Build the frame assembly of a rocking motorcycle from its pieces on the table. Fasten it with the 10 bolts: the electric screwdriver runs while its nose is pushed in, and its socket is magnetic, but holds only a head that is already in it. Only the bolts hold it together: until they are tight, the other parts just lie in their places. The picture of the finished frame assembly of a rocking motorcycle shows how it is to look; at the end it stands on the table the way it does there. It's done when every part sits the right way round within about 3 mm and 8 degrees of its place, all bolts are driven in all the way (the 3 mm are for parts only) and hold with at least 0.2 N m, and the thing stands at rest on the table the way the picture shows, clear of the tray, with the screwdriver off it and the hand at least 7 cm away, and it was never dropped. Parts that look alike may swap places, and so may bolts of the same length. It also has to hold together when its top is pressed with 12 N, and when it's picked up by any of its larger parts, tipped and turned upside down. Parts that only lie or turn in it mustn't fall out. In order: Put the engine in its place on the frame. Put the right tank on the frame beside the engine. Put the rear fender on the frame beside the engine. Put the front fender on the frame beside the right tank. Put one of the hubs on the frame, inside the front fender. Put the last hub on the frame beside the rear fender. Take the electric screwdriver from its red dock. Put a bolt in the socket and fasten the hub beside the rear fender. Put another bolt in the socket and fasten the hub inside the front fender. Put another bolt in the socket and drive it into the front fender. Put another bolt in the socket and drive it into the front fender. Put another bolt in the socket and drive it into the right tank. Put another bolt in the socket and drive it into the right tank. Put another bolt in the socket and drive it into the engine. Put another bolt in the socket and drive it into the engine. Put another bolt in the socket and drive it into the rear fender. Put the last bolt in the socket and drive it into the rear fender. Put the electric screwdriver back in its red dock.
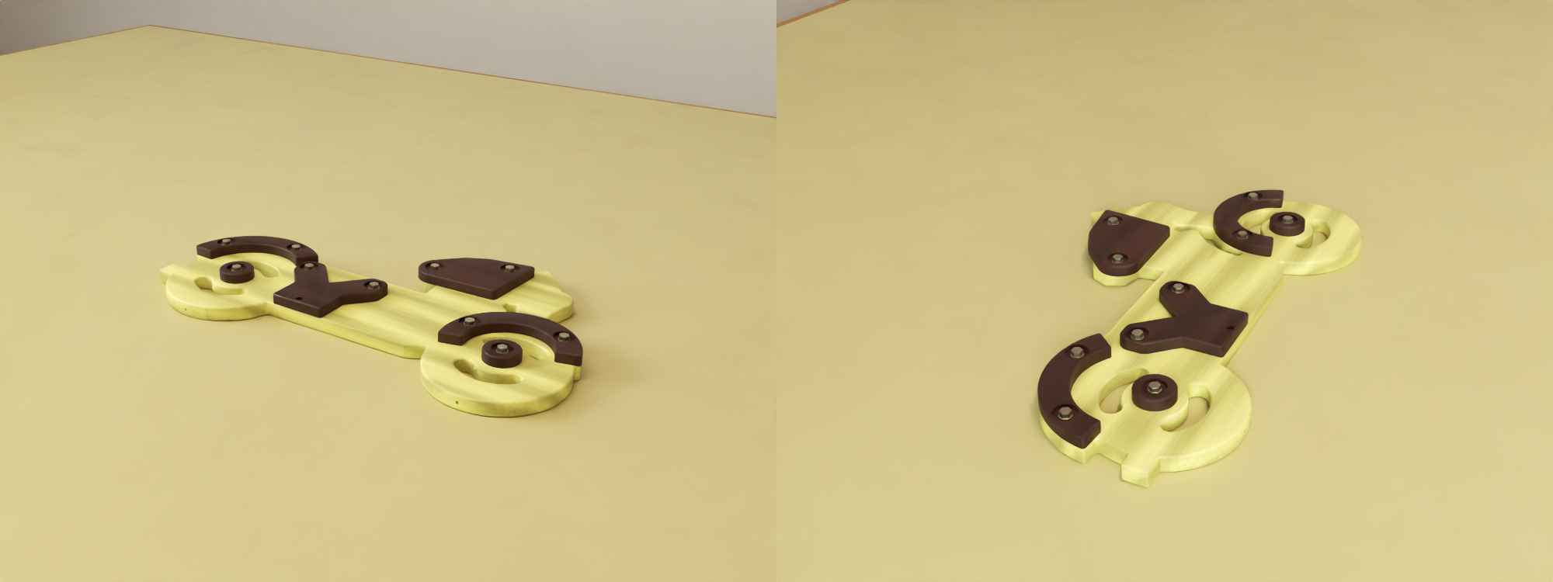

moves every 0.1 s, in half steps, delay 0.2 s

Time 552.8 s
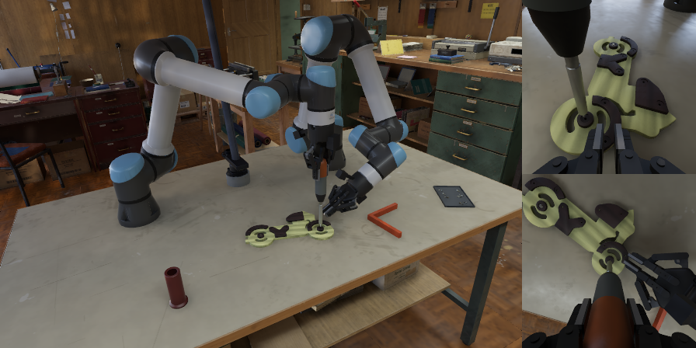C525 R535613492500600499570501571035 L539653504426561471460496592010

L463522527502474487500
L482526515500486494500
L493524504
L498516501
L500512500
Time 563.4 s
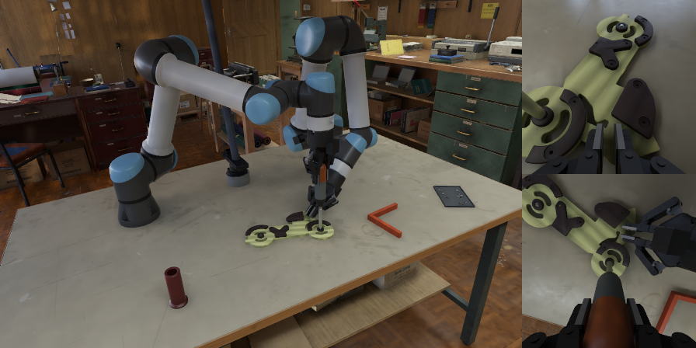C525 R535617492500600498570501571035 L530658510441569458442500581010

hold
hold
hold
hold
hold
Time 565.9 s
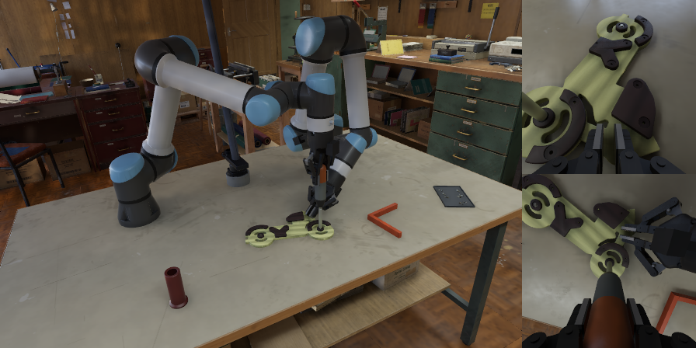C525 R535617492500600499570501571035 L530658510441569458442500581010

hold
R500508500
hold
hold
hold
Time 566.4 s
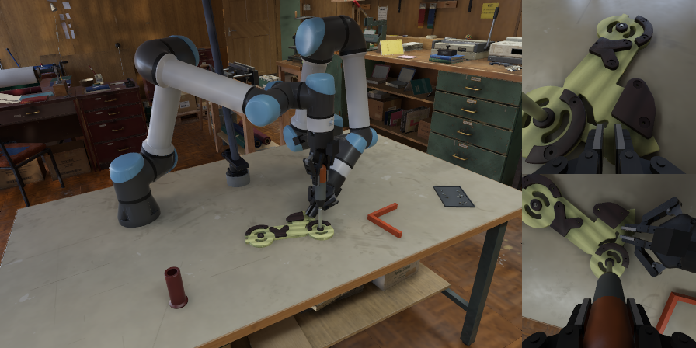C525 R535617492500600499570501571035 L530658510441569458442500581010

hold
hold
hold
hold
hold
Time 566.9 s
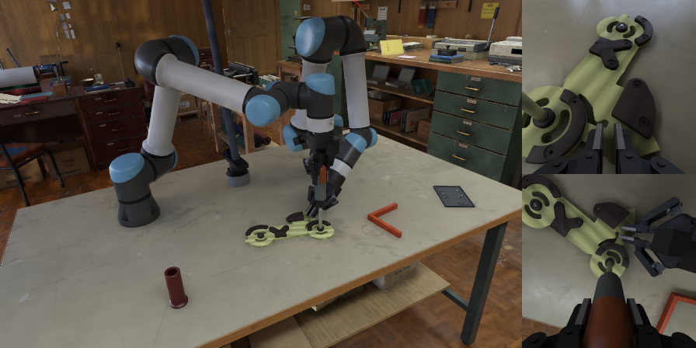C525 R535618492500600499570501571035 L530658510441569458442500581010

hold
hold
hold
hold
R500504500
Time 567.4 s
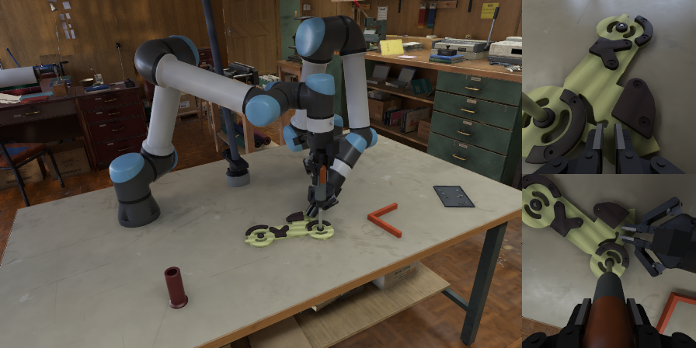C525 R535618492500600499570501571035 L530658510441569458442500581010

R500500500
R500496500
hold
hold
hold
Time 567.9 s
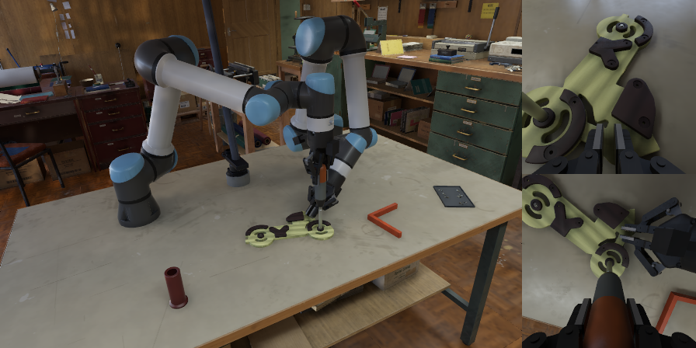C525 R535617492500600499570500571035 L530658510441569458442500581010

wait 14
R500502500
R500504500
R500508500
R500510500
hold
hold
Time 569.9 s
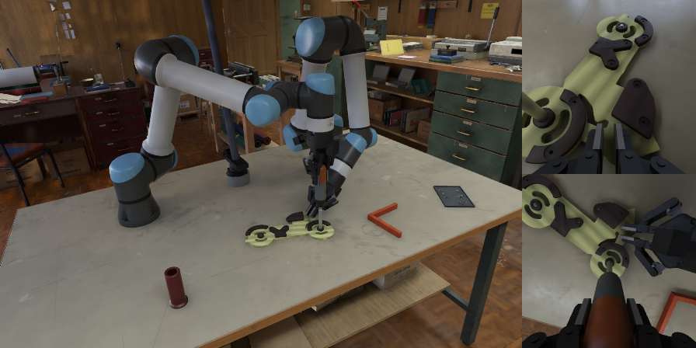C525 R535618492500600499570501571035 L530658510441569458442500581010

R500506500
hold
R500508500
hold
hold
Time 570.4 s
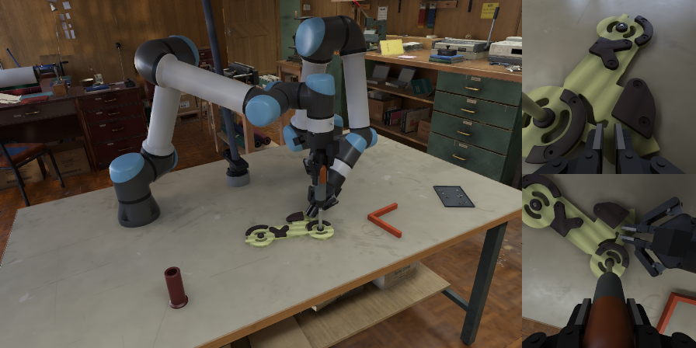C525 R535618492500600499570501571035 L530658510441569458442500581010

hold
hold
hold
hold
hold
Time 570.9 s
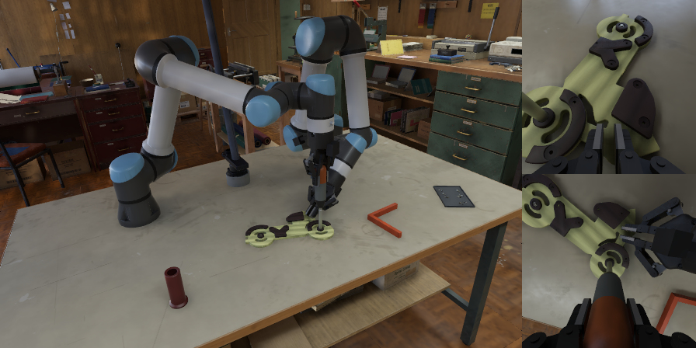C525 R535618492500600499570501571035 L530658510441569458442500581010

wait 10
R500500500
R500496500
R500496500
hold
hold
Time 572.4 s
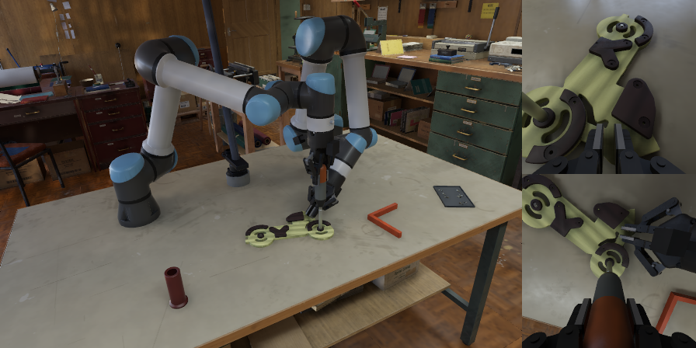C525 R535617492500600499570501571035 L530658510441569458442500581010

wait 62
R500494500
R500486500
R502476499500498500500
R502468499500496500500
R510464505500484500500 L500502500
R526450514500468500500 L500484500501500497500
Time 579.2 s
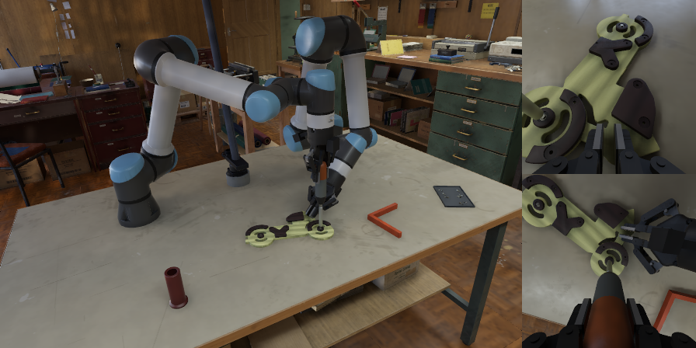C525 R535613492500600499569501572035 L530658510441569458442500581010

R539444523501454502500 L516462503495504491500
R549448528500446500500 L541444509488508483500
R554458528500448500500 L568446515485512475500
R549466526500458500500 L589460518483514470500
R539474521500470500500 L599476519482518466500
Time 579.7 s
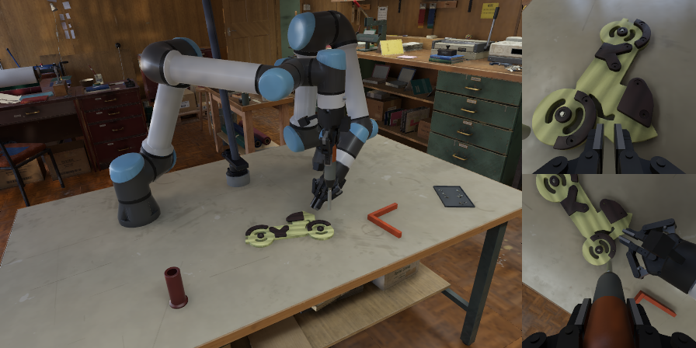C525 R546601498500600499535501594035 L538649512447572456447512584010

R525482513500482500500 L601488518483520463500
R515490506502492499500 L601496518485520461500
L604500520486522458500
R501498502499500498500 L602502520487522456500
L604502522489524455500
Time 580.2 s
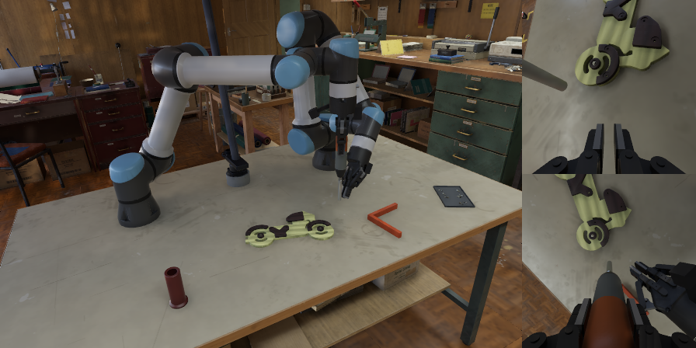C525 R552597501500600500520500598035 L565645517463579451471540587010

L604502522493526454500
L604500520495526455500
L602500520500528456500
L600500521502528455500
L601500523504528456500
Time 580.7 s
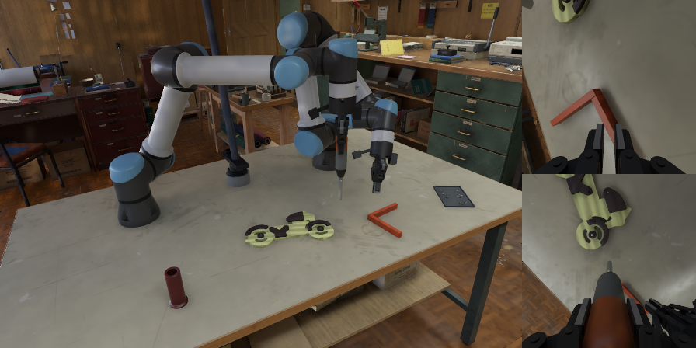C525 R552597501501600499520501598035 L593645523484586451512551585010

L603502522507528458500
L603502522510528461500
L603502522512528462500
L604502522513528464500
L605504523514526468500
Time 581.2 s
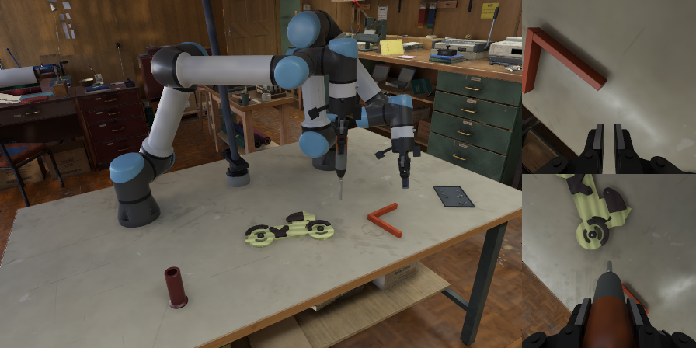C525 R552597501501600499520501598035 L620645529504591458551534579010

L603508524516526471500
L601514523516524473500
L596520520515520476500
L582524517514516480500
L561528511510512486500
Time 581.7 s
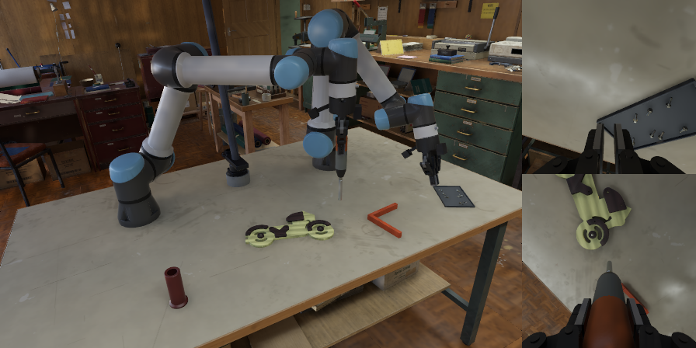C525 R552597501501600499520501598035 L647648535518593467573509567010

L534526506508508491500
L516520503
L504510501501502497500
hold
L500500500
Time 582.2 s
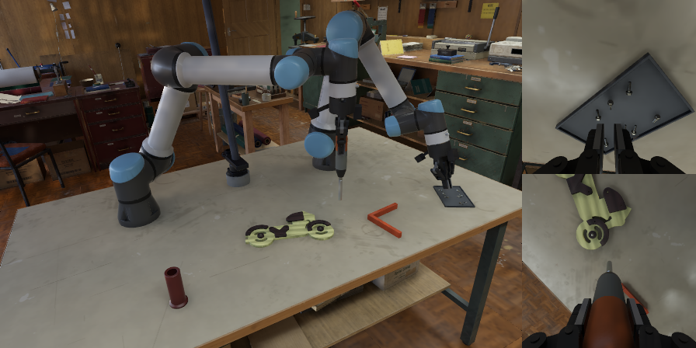C525 R552597501501600499520501598035 L656654536522593471578500562010

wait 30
L500504500
L500508500
L501510502500502500500
L501510502
L500510500500502500500
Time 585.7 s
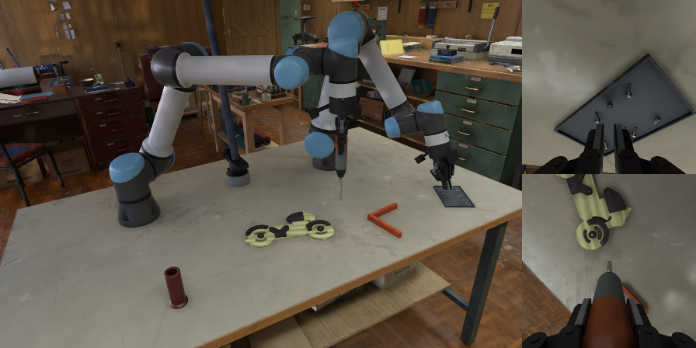C525 R552597501501600499520501598035 L656655536522593471579500562010

L500512500
L500512500
L500512500
L500510500
L500510500
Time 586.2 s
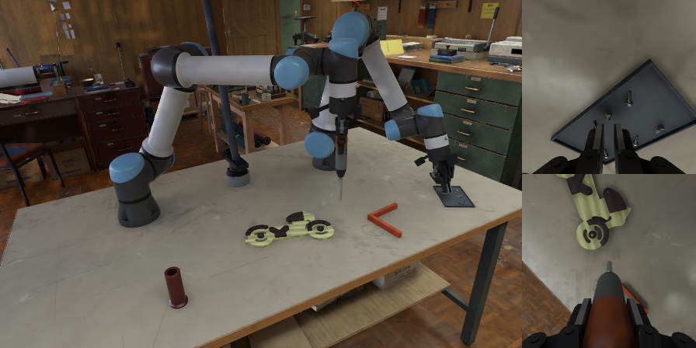C525 R552597501501600499520501598035 L656658537522593471579500561010

hold
L500504500
L500504500
L500506500
L500506500
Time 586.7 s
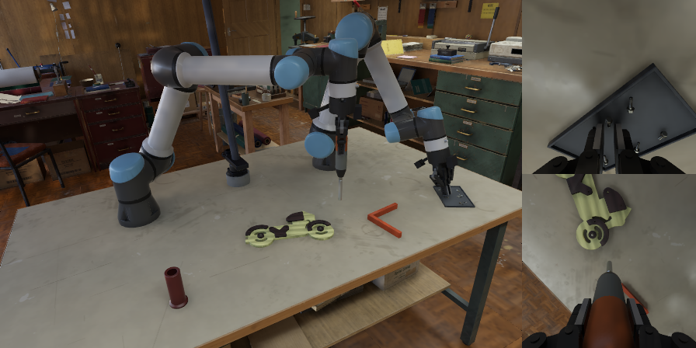C525 R552597501501600499520501598035 L656660537522593471579500561010

L500500500
hold
hold
hold
hold
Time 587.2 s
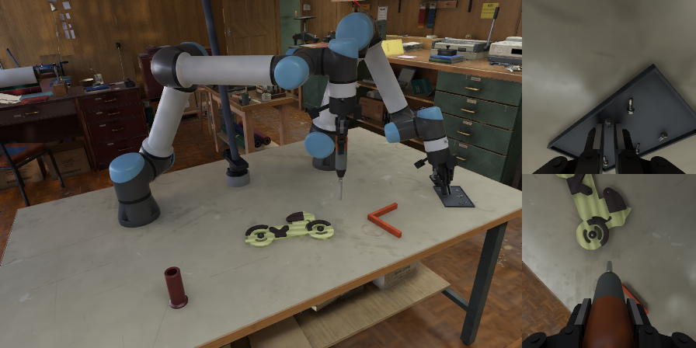C525 R552597501501600499520501598035 L656660537522593471579500561010

hold
hold
hold
hold
hold
hold
hold
hold
hold
hold
L500500500500500500495
L500500500500500500495
L500500500500500500495
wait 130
L500498500
L500484500501500502500
L496466499503498503500
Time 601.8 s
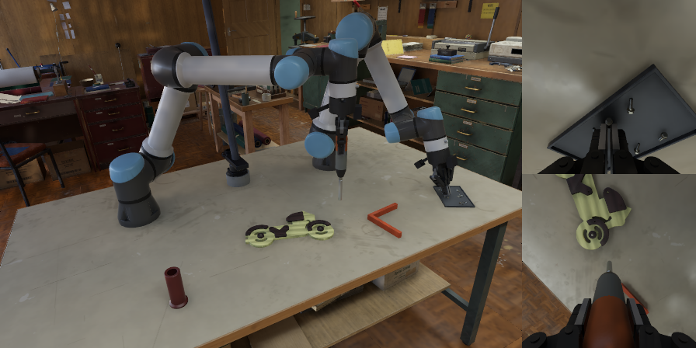C525 R552597501501600499520501598035 L656660537522593471579500561002

L478446491506494513500
L452434478512490521500
L430444469515486526500
L414462464517482532500
L405482463519480536500
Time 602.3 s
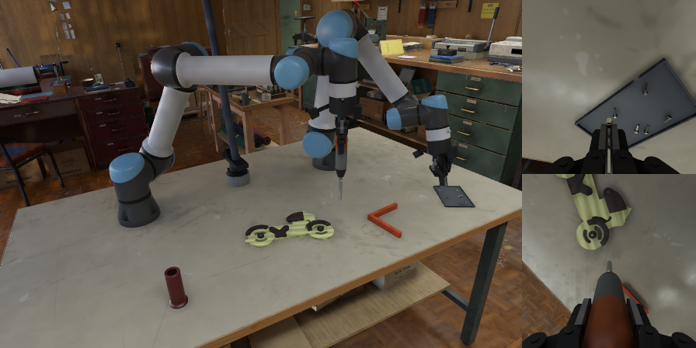C525 R552597501501600499520501598035 L649648533513597478576505565002

L402492461521480537500
L402500461520480540500
L404504461520480542500
L407506462520478542500
L406506460520478542500
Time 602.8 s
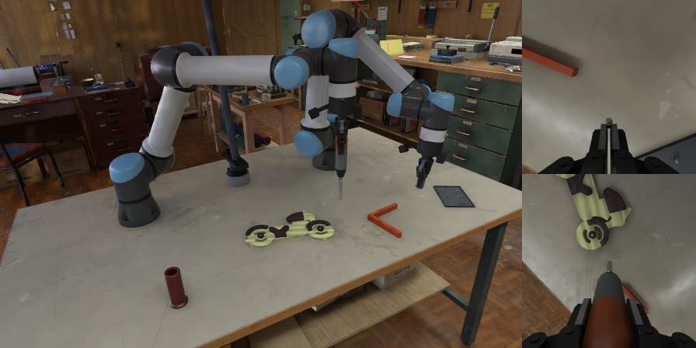C525 R552597501501600499520501598035 L623644524484599495559513580002

L406504458520478542500
L406506460520478542500
L404506459521478544500
L404506459519478542500
L404504459518478540500
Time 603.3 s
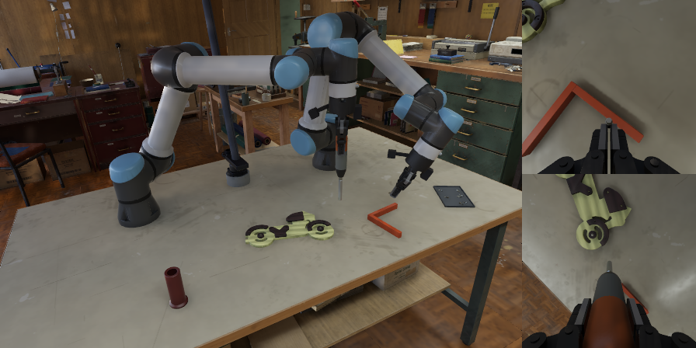C525 R552597501501600499520501598035 L595646512447584508534513593002

L402504461517480538500
L401504464517480537500
L398504467515482533500
L407504475513486527500
L423502484509488520500
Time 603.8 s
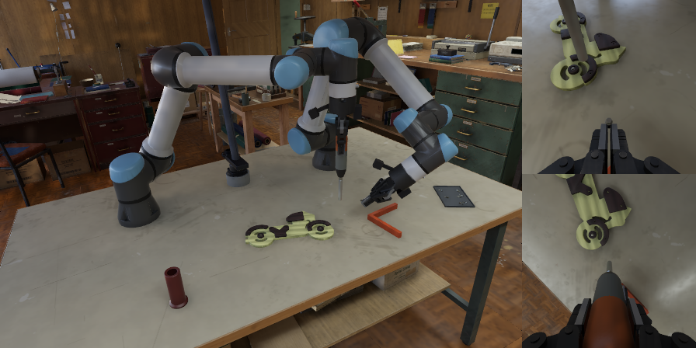C525 R552597501501600499520501598035 L572647503424564508515505599002

L445502493505492513500
L468502498
L487502500
L496500499
hold
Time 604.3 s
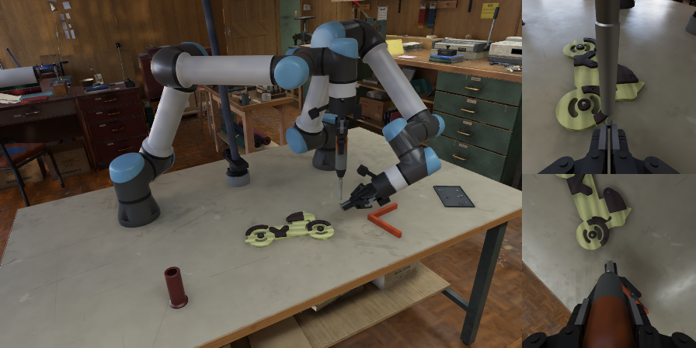C525 R552597501501600499520501598035 L556647501416554507508500600002

hold
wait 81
R500500500500502500500
R500506500500508500500
R500510500500514500500
R500510500500516500500
